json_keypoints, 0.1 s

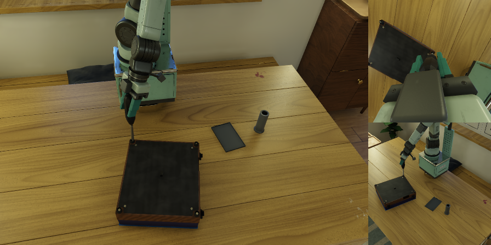R 332 -89 266, 18 -34 -92, -88 -47 0, 38. Camera 1063 -76 973, -66 17 -73, 20 98 5
{"arm": {"points": [310.1, -48.9, 377.1, 357.7, -75.6, 266.3, 306.4, -102.9, 266.1]}}

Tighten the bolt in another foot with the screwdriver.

{"arm": {"points": [310.2, -48.9, 376.8, 341.0, -84.6, 265.9, 323.4, -94.0, 265.9]}}
